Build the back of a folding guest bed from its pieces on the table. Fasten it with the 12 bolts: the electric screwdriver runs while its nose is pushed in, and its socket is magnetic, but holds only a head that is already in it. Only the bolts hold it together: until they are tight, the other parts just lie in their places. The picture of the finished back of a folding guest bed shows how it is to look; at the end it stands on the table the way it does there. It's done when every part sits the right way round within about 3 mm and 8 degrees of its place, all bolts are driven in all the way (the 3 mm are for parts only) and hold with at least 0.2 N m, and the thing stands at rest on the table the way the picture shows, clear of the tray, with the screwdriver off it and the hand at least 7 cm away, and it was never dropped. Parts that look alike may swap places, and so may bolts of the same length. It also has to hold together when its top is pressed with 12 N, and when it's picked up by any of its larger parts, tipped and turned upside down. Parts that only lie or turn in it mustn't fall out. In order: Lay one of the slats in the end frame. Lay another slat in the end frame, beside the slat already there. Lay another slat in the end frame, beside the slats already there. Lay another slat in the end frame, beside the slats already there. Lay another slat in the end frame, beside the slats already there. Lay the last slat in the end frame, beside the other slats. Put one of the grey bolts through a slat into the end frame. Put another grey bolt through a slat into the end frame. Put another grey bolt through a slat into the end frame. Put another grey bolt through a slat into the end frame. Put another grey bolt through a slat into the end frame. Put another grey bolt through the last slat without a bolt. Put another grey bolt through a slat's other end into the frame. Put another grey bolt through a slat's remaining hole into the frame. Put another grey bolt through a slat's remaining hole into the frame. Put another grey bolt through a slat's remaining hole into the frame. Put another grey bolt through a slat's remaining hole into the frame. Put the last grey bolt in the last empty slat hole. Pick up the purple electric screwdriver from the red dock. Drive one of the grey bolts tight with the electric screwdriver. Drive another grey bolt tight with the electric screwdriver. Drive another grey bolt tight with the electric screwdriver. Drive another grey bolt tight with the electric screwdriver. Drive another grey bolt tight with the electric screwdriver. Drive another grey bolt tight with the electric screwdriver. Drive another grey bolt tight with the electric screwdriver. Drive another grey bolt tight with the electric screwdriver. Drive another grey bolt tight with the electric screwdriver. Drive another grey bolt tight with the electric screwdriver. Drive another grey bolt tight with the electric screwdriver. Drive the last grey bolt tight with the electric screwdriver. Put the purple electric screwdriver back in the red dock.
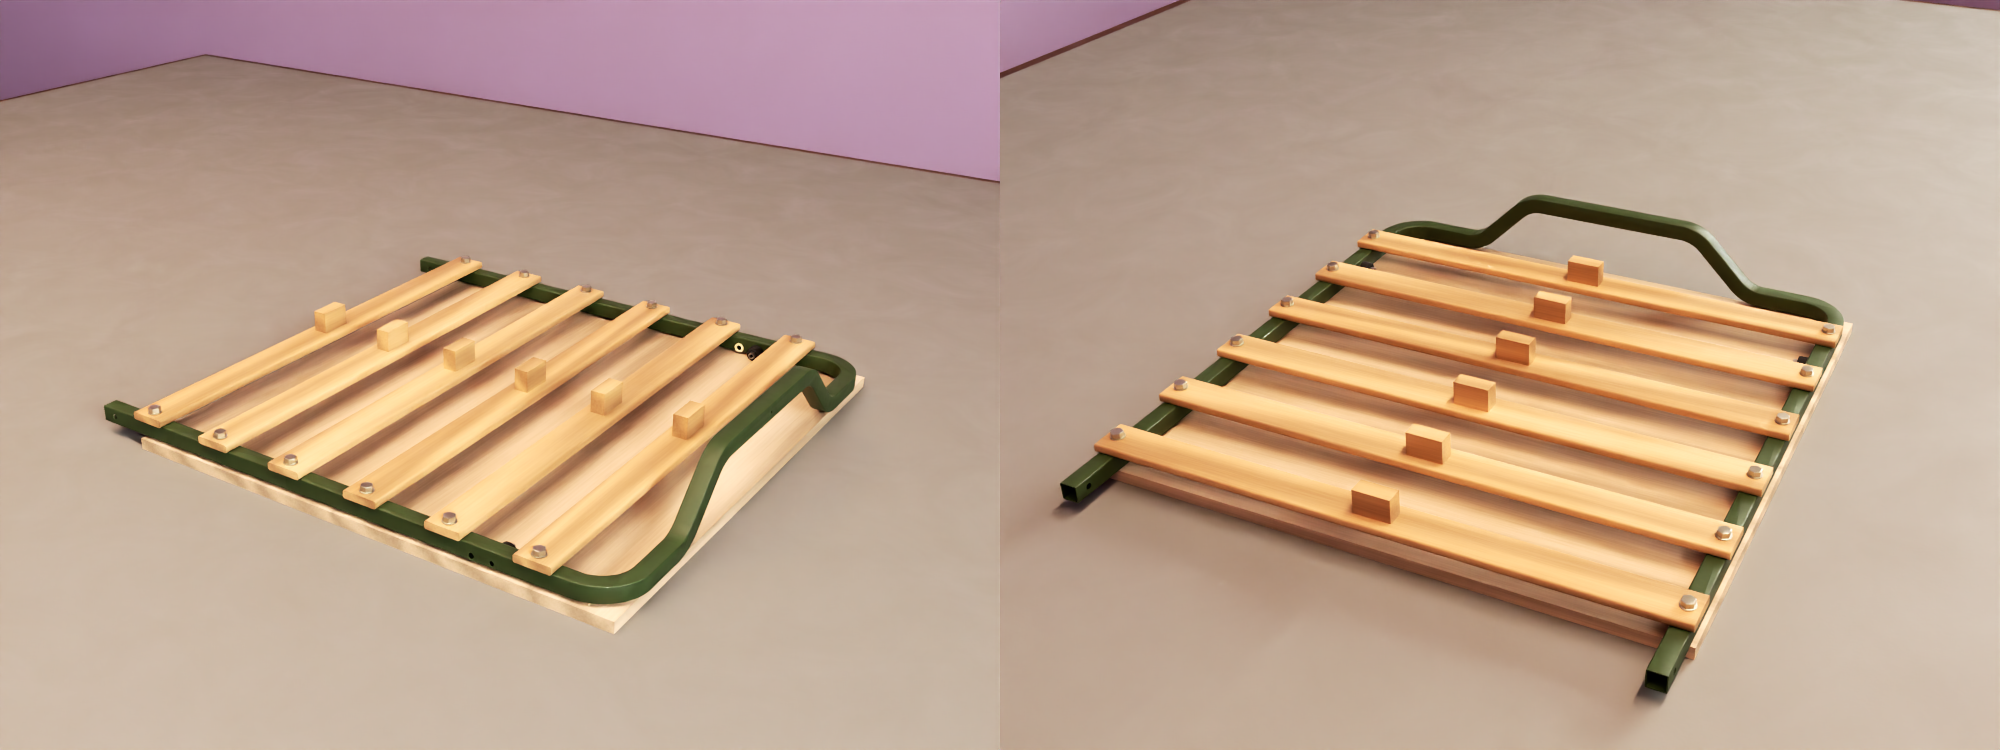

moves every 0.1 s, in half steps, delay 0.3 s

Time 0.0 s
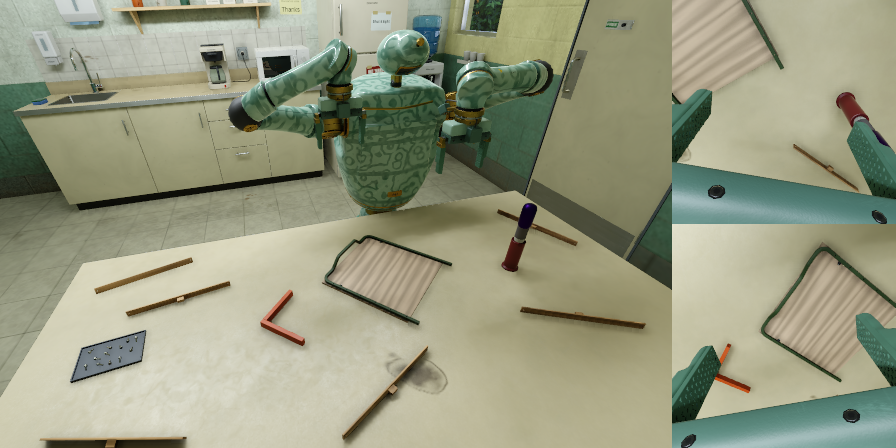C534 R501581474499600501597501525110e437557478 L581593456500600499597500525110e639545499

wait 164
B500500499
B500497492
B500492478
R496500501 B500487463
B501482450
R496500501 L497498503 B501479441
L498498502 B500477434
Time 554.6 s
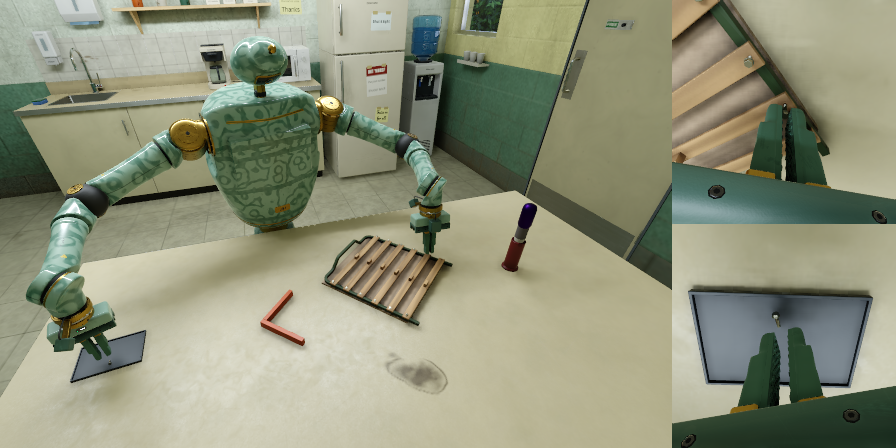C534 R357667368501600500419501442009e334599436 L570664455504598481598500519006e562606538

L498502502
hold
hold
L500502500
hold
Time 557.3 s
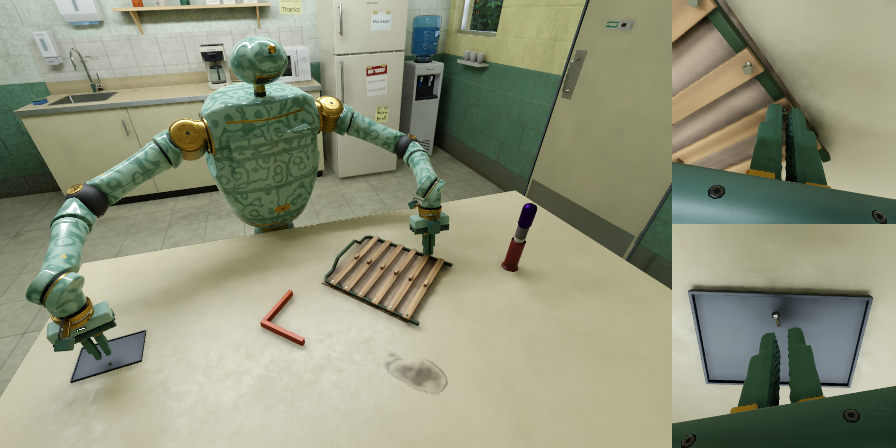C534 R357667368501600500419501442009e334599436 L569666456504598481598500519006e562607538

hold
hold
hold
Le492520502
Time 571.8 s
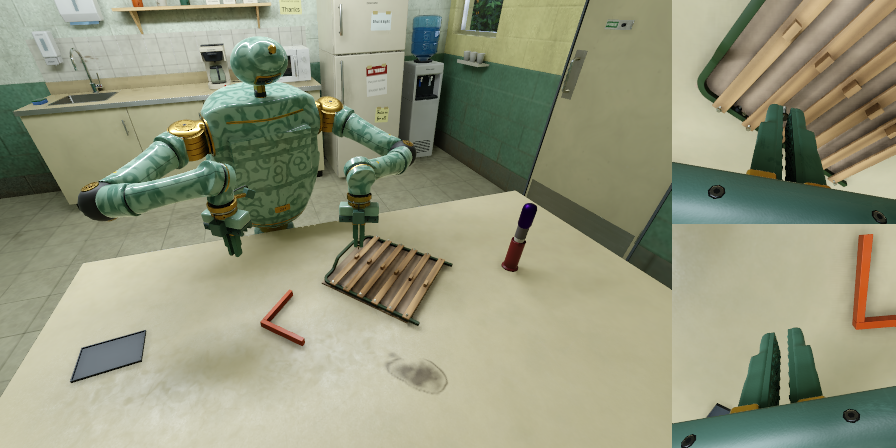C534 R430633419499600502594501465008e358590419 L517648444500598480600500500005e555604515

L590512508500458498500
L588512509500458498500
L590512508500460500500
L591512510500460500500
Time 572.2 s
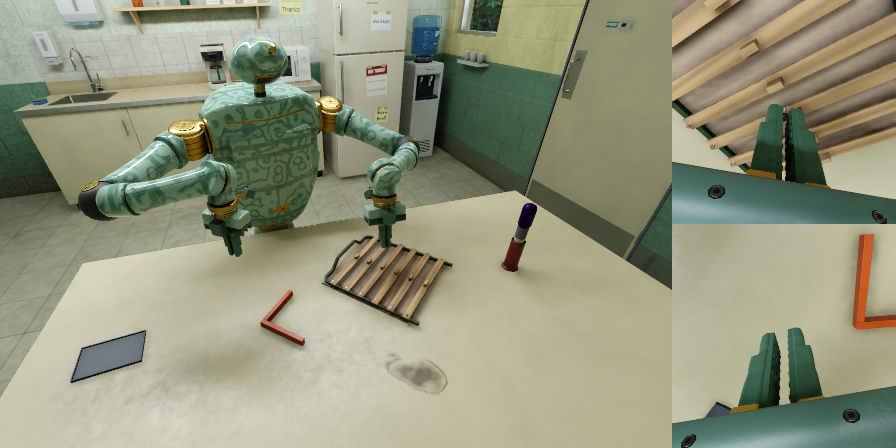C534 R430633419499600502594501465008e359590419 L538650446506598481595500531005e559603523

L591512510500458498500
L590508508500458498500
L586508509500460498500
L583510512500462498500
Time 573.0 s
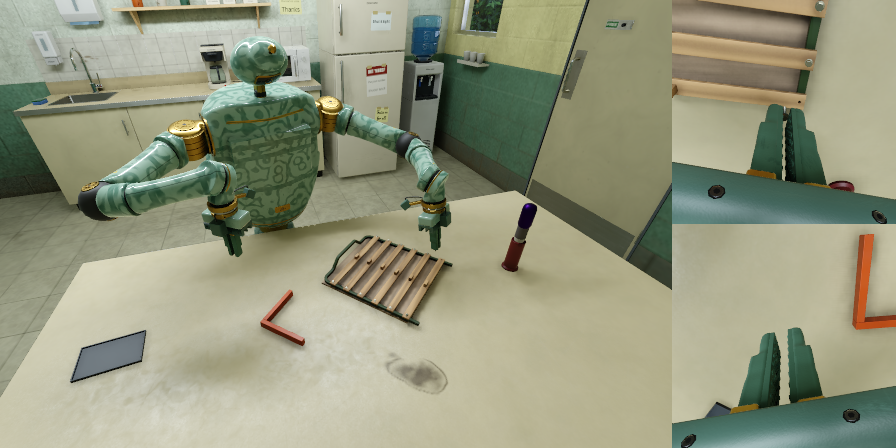C534 R430633419499600502594501465008e359590419 L576656449515598488560500580005e561602528

L498514500
L498504500500500500500
L498500500
hold
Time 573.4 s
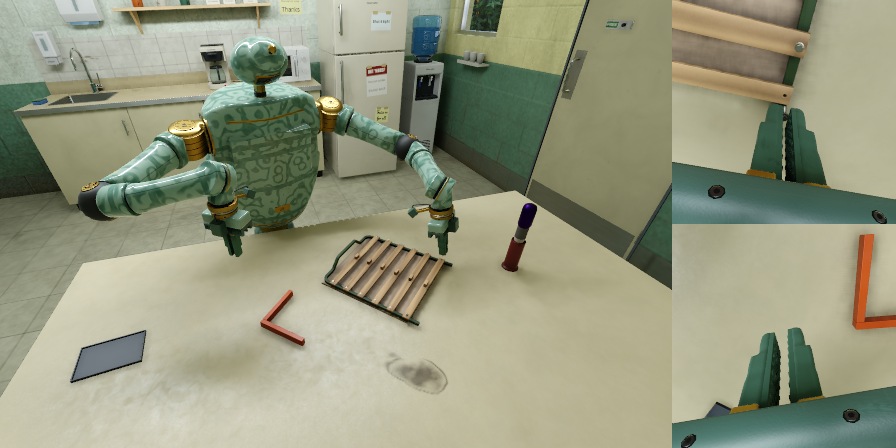C534 R430633419499600502594501465008e359590419 L579661449516598489557500583005e560604527

hold
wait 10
L498506500
L498514500
L500514500
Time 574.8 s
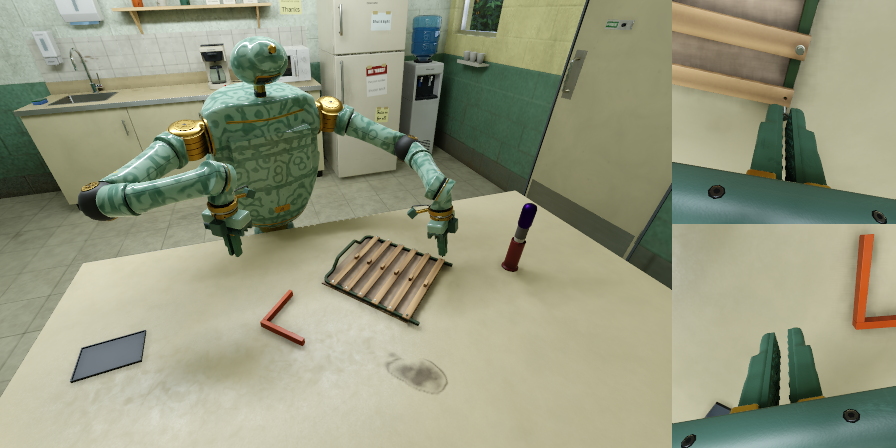C534 R430633419499600502594501465008e359590419 L579662449516598489556500583005e560604527

L500508502
hold
hold
hold
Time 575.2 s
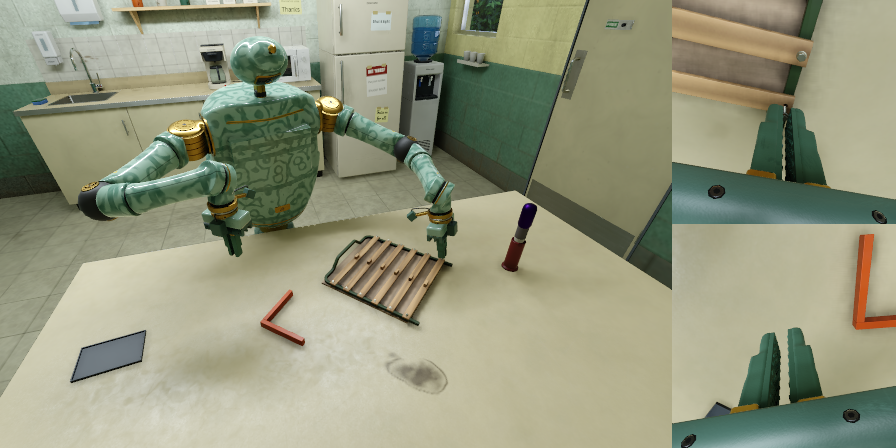C534 R430633419499600502594501465008e359590419 L579664449516598489556500583005e560605527

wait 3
L500500502
L500502502
hold
L498500500
L498502498
hold
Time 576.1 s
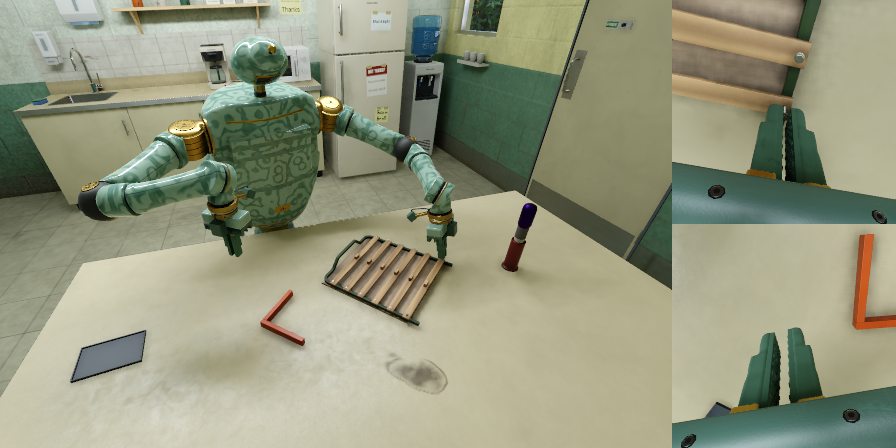C534 R430633419499600502594501465008e359590419 L579665450516598489556500583005e560606527

L502500500
L502500502
L498500502
L498502502
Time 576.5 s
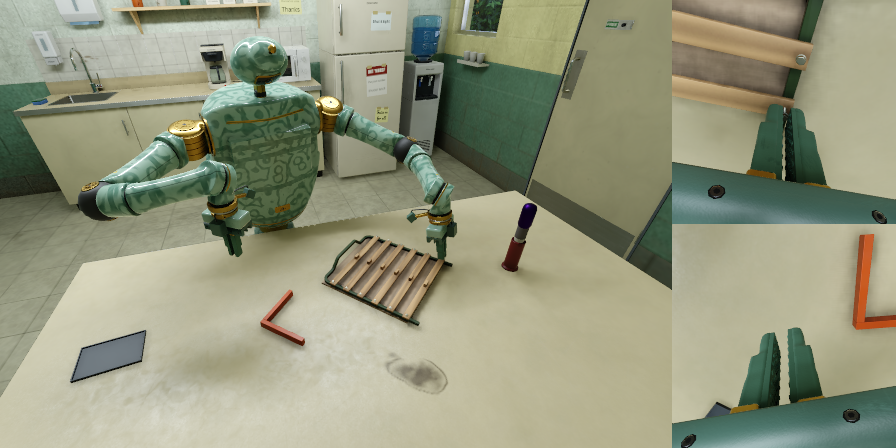C534 R430633419499600502594501465008e359590419 L579665449516598489556500583005e559606527

L498502502
hold
L500500500
L500502500
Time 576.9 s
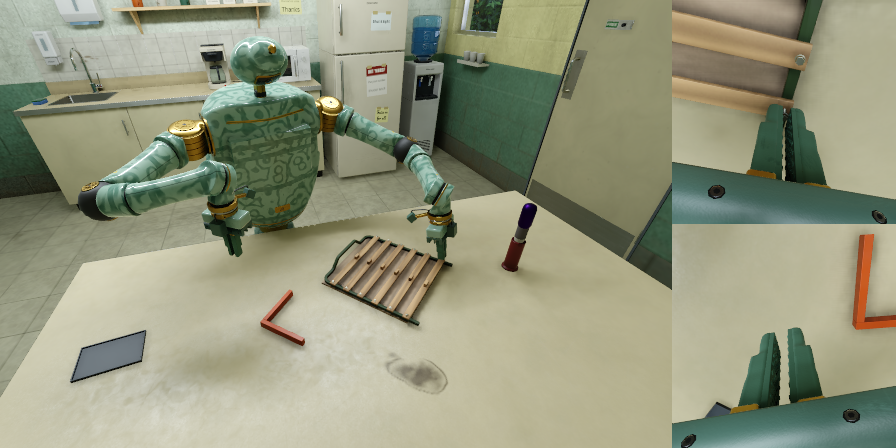C534 R430633419499600502594501465008e359590419 L579666450516598489556500583005e559606527

hold
L500500502
L498500502
L498502502
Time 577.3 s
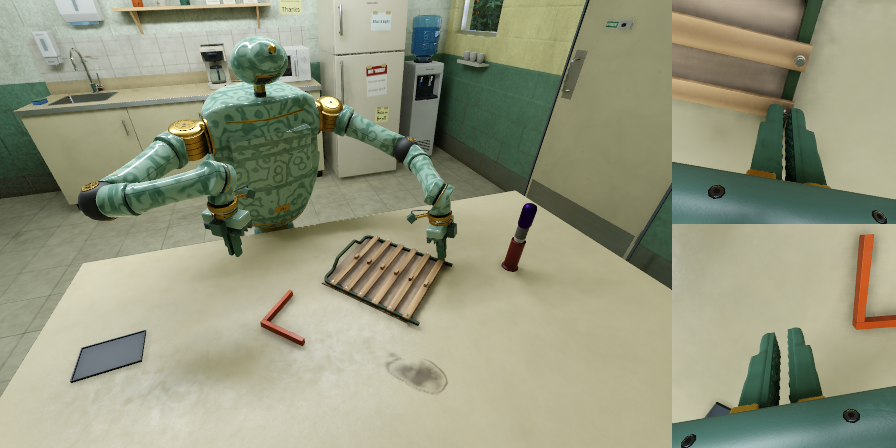C534 R430633419499600502594501465008e359590419 L579666450516598489556500583005e559606527

hold
hold
L498502500
hold
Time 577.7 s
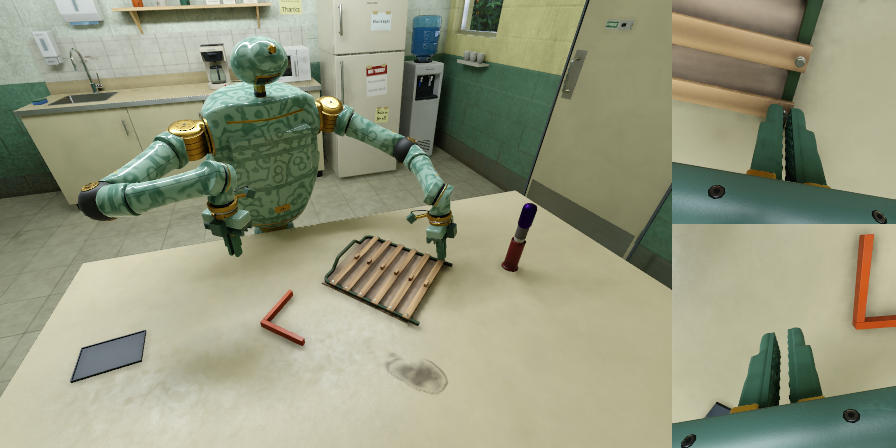C534 R430633419499600502594501465008e359590419 L579666450516598489556500583005e559606527

hold
L500502500
hold
L502500500
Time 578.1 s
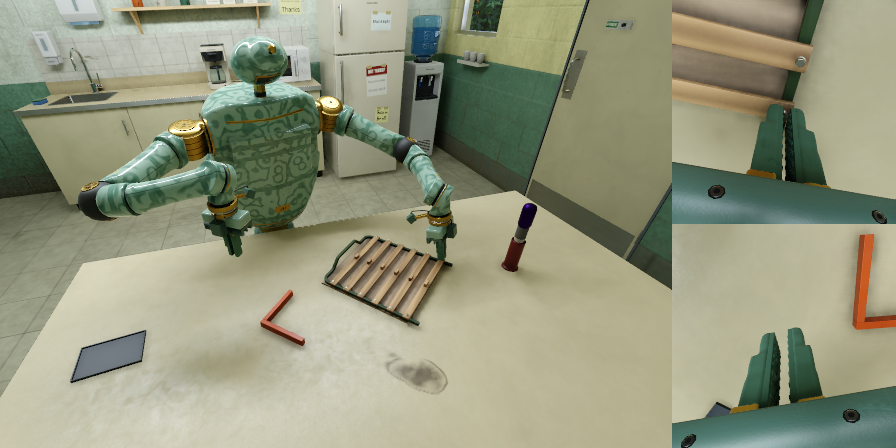C534 R430633419499600502594501465008e359590419 L579666450516598489556500583005e559606527

hold
hold
hold
hold
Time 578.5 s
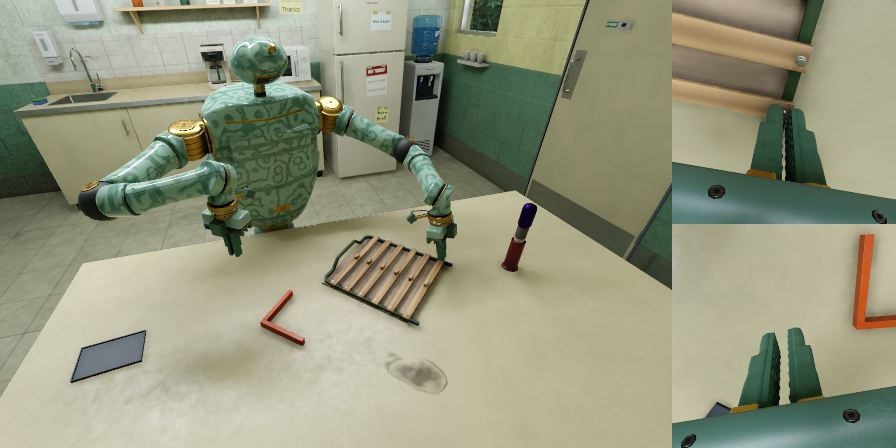C534 R430633419499600502594501465008e359590419 L579666450516598489557500582005e559606527

hold
Le484536500
hold
hold
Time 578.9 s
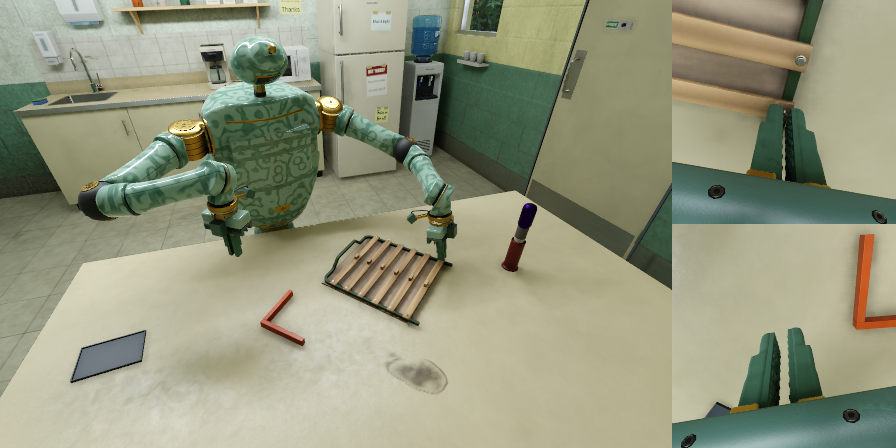C534 R430633419499600502594501465008e359590419 L579666450516598489557500583005e559606527

hold
hold
hold
hold
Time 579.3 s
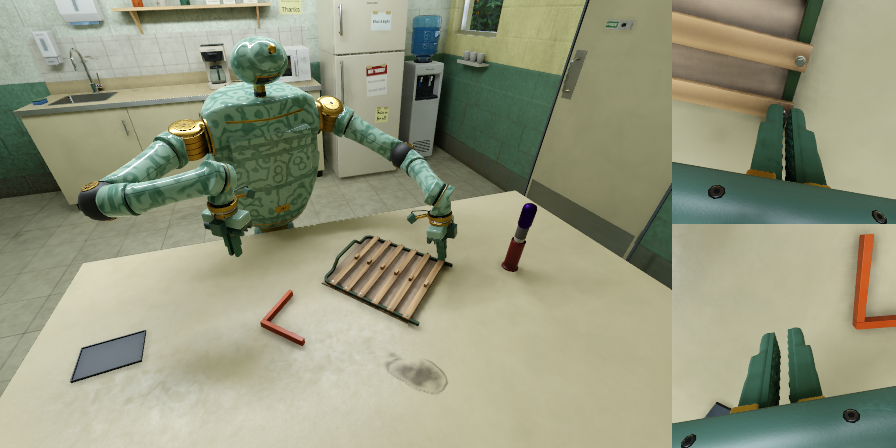C534 R430633419499600502594501465008e359590419 L579666449516598489556500583005e557611527

hold
hold
hold
hold
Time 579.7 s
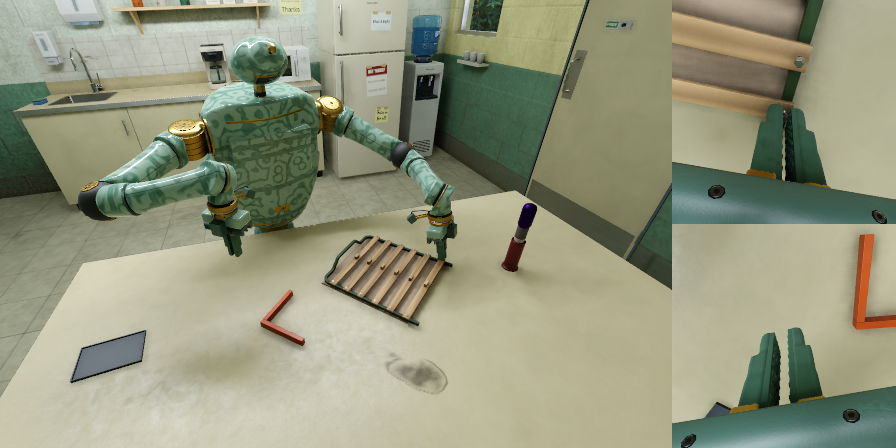C534 R430633419499600502594501465008e359590419 L579666449516598489556500583005e557611527

hold
hold
hold
hold
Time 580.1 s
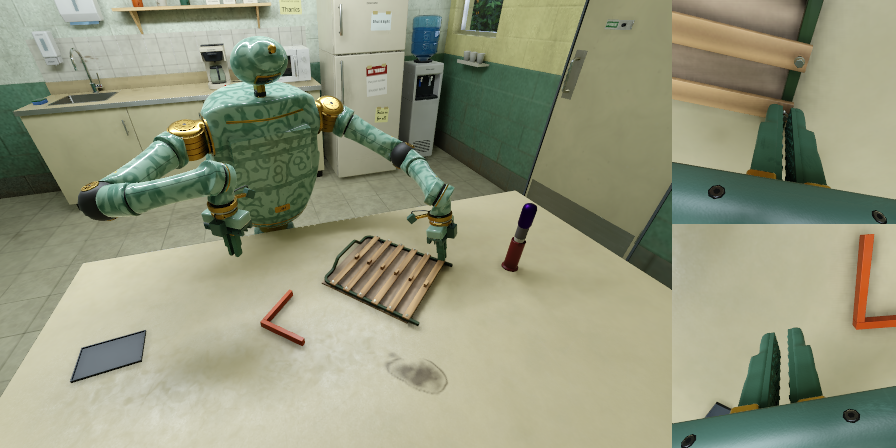C534 R430633419499600502594501465008e359590419 L579666449516598489556500583005e557611527

hold
hold
hold
hold
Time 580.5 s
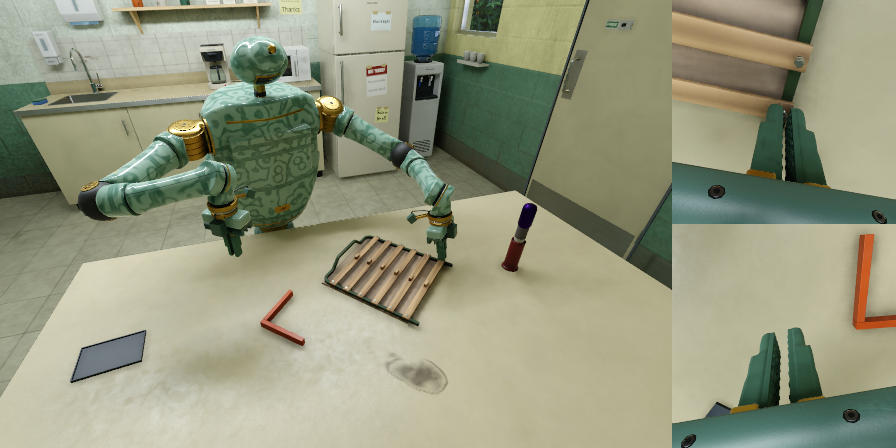C534 R430633419499600502594501465008e359590419 L579666449516598489556500583005e557611527

hold
hold
hold
hold
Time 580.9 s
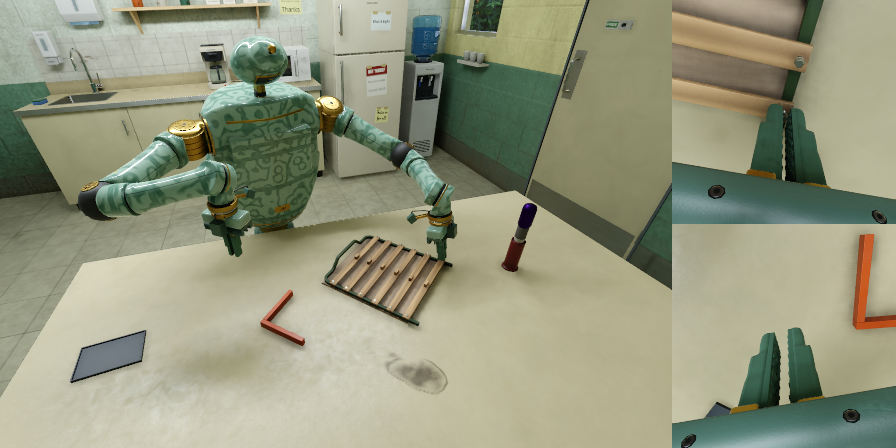C534 R430633419499600502594501465008e359590419 L579666449516598489556500583005e557611527

hold
hold
hold
hold
hold
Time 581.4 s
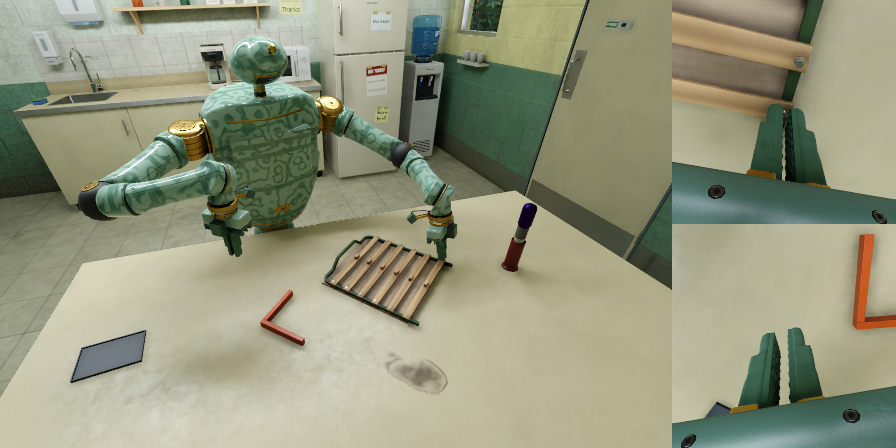C534 R430633419499600502594501465008e359590419 L579666449516598489556500583005e557611527

hold
hold
hold
hold
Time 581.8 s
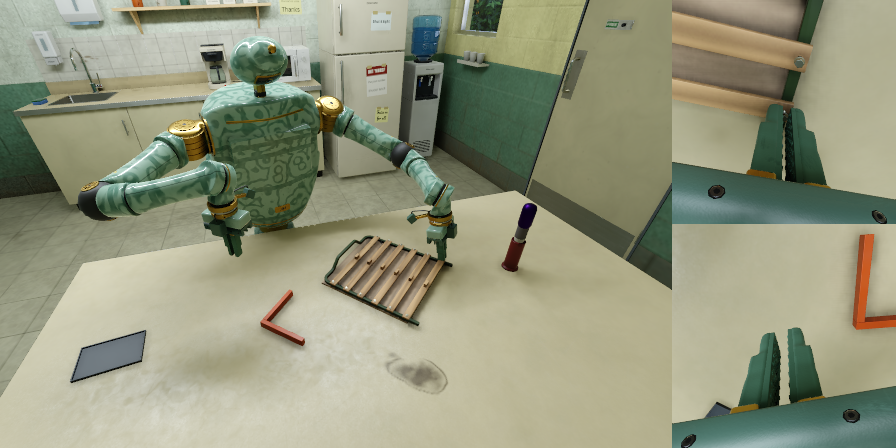C534 R430633419499600502594501465008e359590419 L579666449516598489556500583005e557611527

hold
hold
L498500502
L498500502500500500514
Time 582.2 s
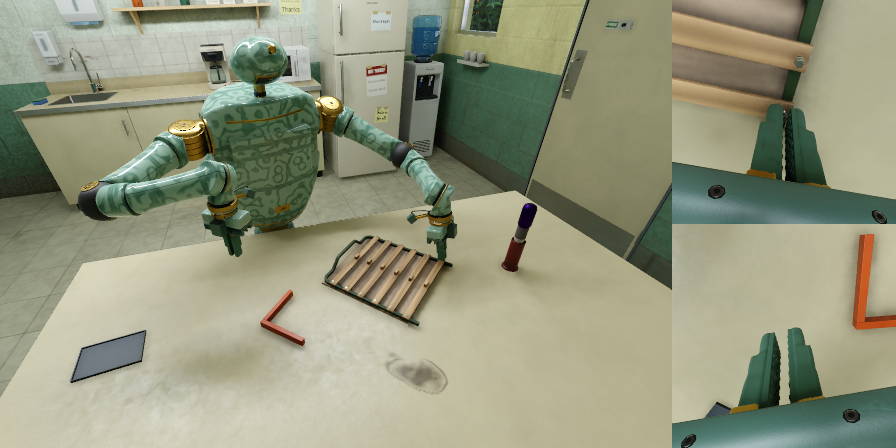C534 R430633419499600502594501465008e359590419 L579666449516598489556500583005e557611527

L496500501500500500510
L498500500
hold
hold
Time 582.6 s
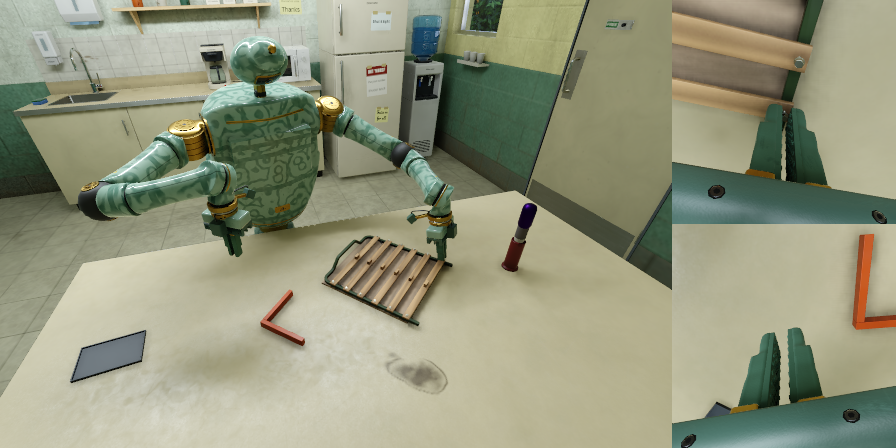C534 R430633419499600502594501465008e359590419 L579666450516598489556500583019e557611527

L498496500500500500506
L500492500
L500478502
L500462502
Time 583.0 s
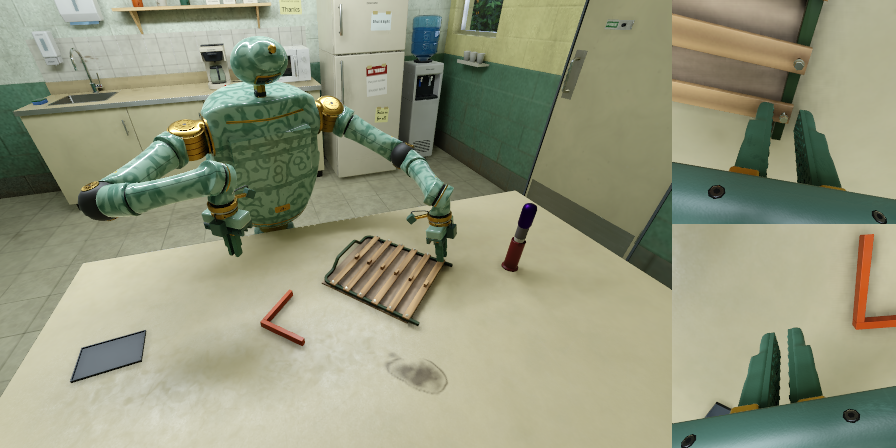C534 R430633419499600502594501465008e359590419 L579666450516598489556500583015e557611527

L500444502
L501430504
L500432502
L498444502
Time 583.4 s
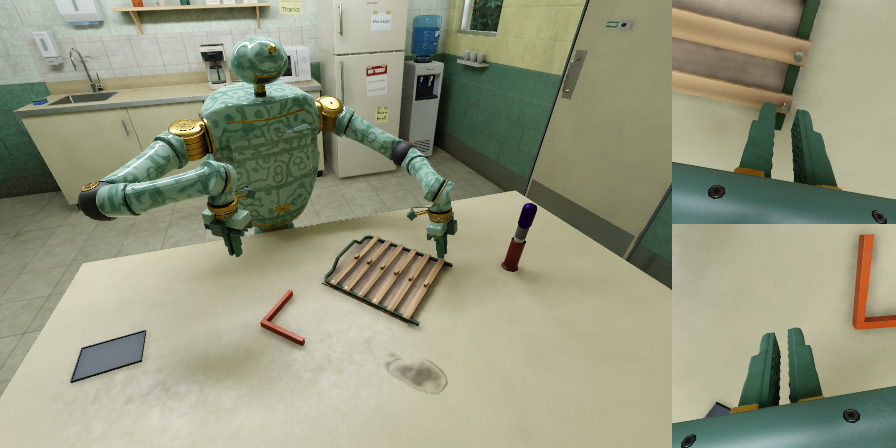C534 R430633419499600502594501465008e359590419 L579660450516598489556500583015e559608527

L498466502
L500486500
hold
hold
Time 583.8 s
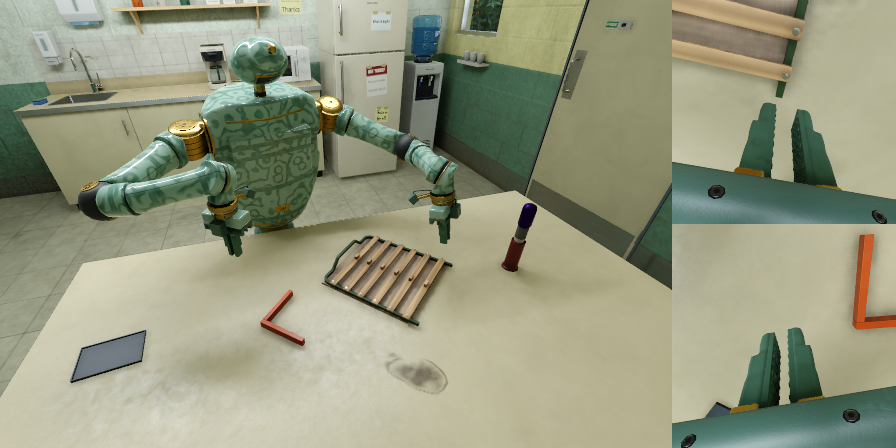C534 R430633419499600502594501465008e359590419 L579647450516598489556500583015e561602527

L498498500
hold
hold
hold
hold
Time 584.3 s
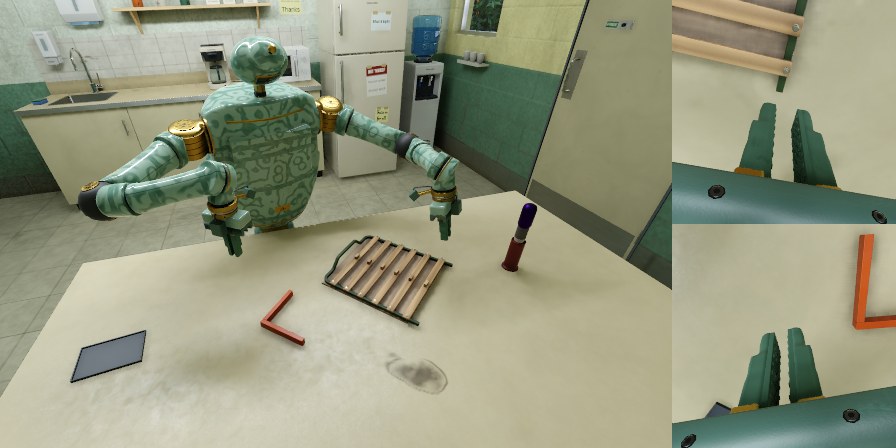C534 R430633419499600502594501465008e359590419 L579646450516598489556500583015e561602527

B500503498
B502512491
R500498502 B504525481
B506538471
B509548463
B510554458
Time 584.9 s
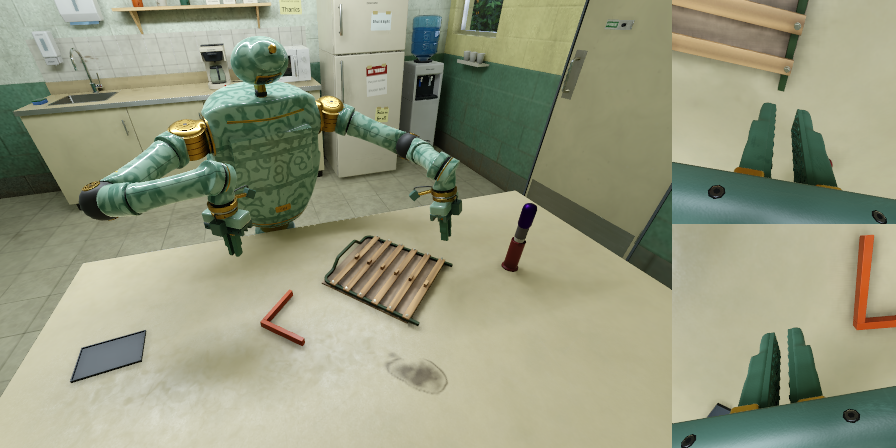C534 R430633420500600502593501464008e360590423 L580646448516598489558500581015e566602525

B510557456
B510557456
B509552460
B508544467
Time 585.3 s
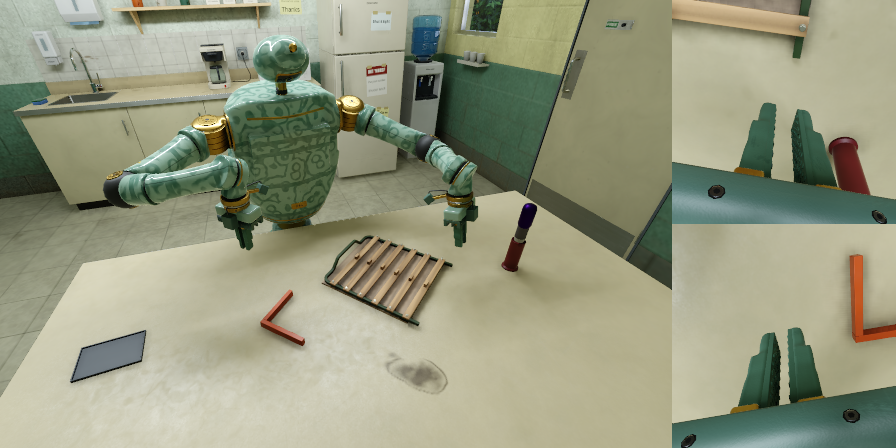C534 R438633428500600502588501453008e368590440 L590646438515598487567500574015e585602515

B506533475
B503520485
R496500501500500500500
hold
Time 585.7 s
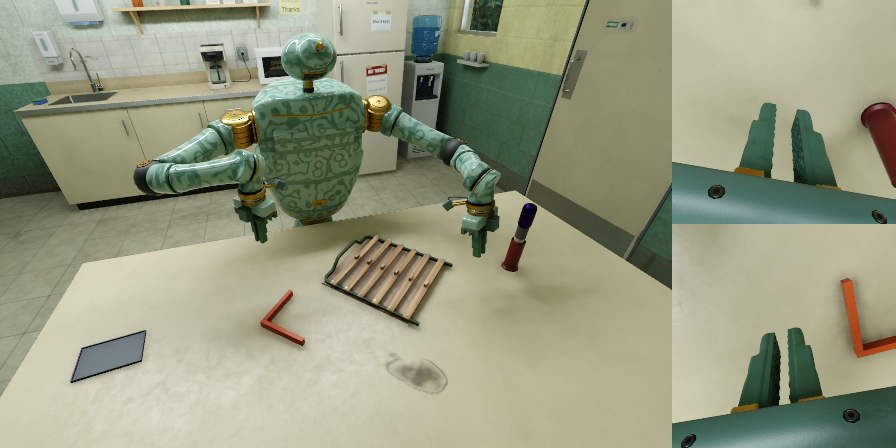C534 R446633434500600502582501443008e377590453 L598646427513598485575500566015e600602505

hold
hold
hold
hold
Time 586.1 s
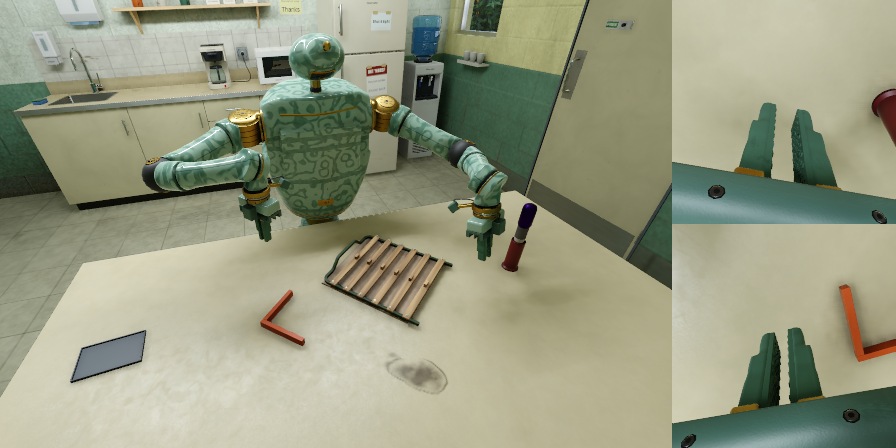C534 R447633435500600502581501442008e378590454 L598646425513598485576500565015e601602505

hold
hold
hold
hold
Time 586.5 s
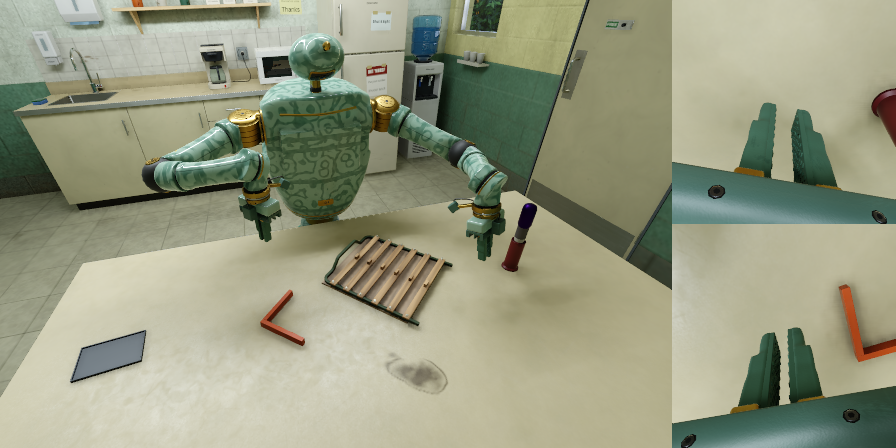C534 R447633435500600502581502442008e378590454 L598646425513598485576500565015e601602505

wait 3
L500492502500504500540
L501478504502510500540
L504456507502522500540
L510428510504536501529
L515408511508546500500
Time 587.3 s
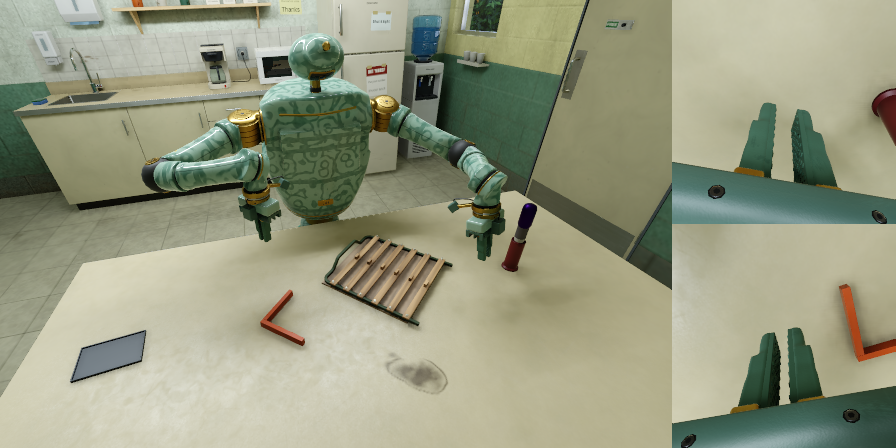C534 R447633435500600502581502442008e378590454 L599645426512598485578500563035e602601505

L515400513508550500500
L515398513508552500500
L513398513508552498500
L518406516508552498500
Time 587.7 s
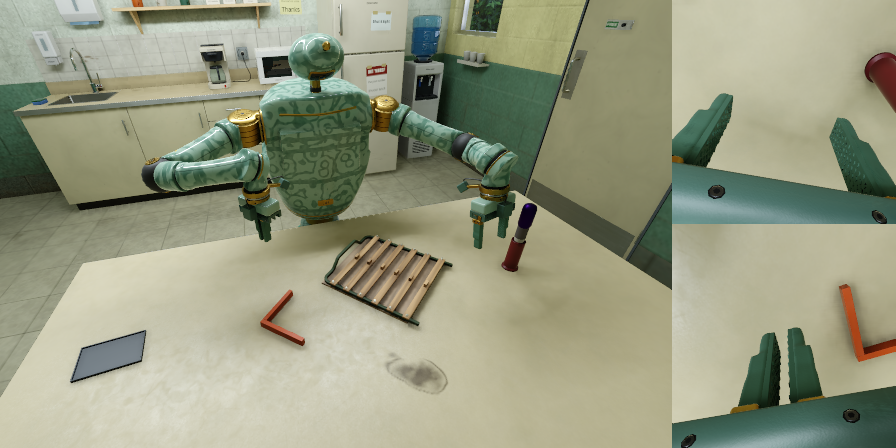C534 R447633435500600502581502442008e378590454 L601629428508599486592498538080e604592504

L534428525508554500500
L554452537508554500500e515462519
L569476552508552500500
L580492562508550500500e525480546
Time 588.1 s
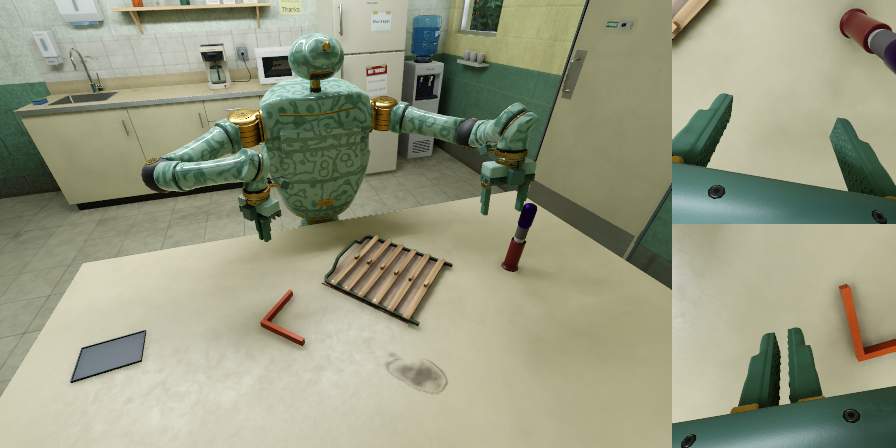C534 R447633435500600502581501442008e378590454 L605607431504599490600496498080e605581503

L584500563508552498500e523480546
L581504559506552499500
L575514551506548499500e512498526
L562522539506538499500
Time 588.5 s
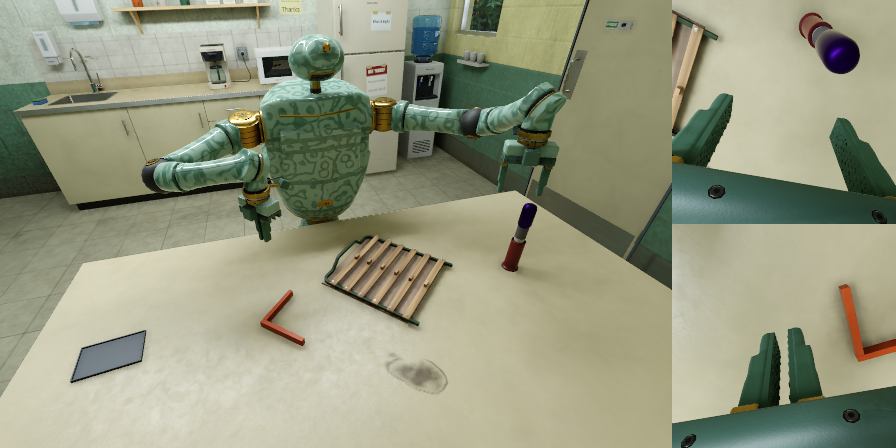C534 R447633435500600502581501442008e378590454 L621603443500600495591498459080e610576512

L541522526504524499500
L521520512502514500500
L511510502
hold
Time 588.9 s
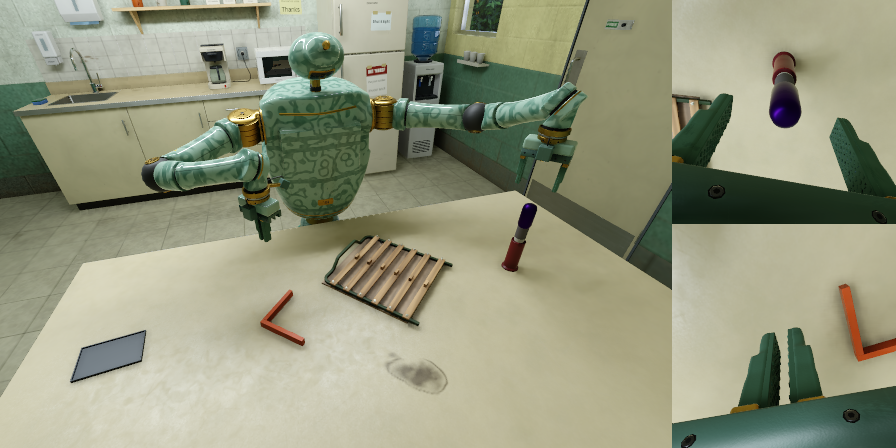C534 R447633435500600502581501442008e378590454 L637607453499600500573500432080e612577516

L500498500
hold
hold
hold
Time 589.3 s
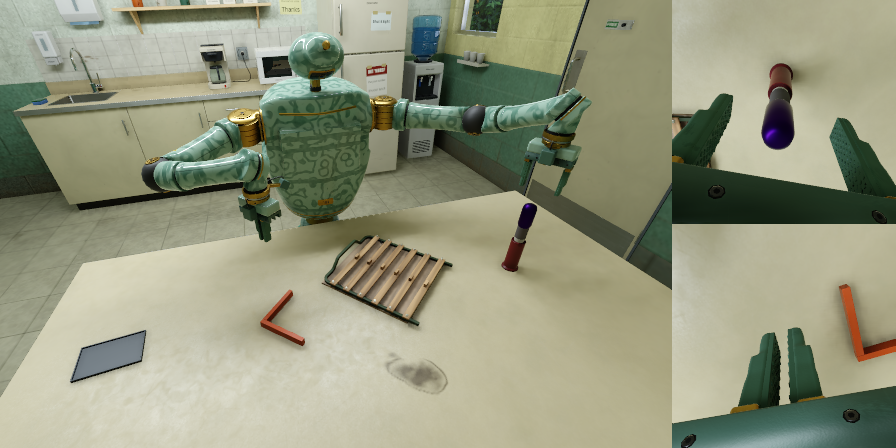C534 R447633435500600502581501442008e378590454 L639609453499600501570501429080e611578516

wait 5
L500498500500500500478
L495502497
L489510488
L483520477
L474526467
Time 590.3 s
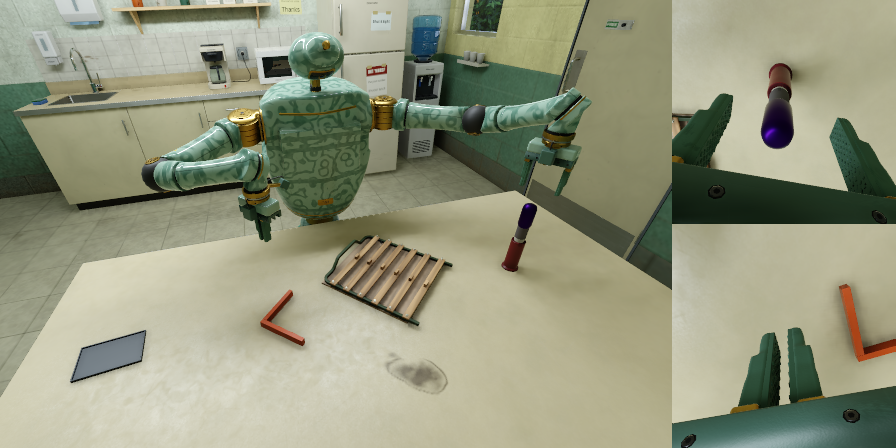C534 R447633435500600502581502442008e378590454 L638609453500600501570501429058e611578515

L472536469
L477546479500500498500
L485556489
L495562497
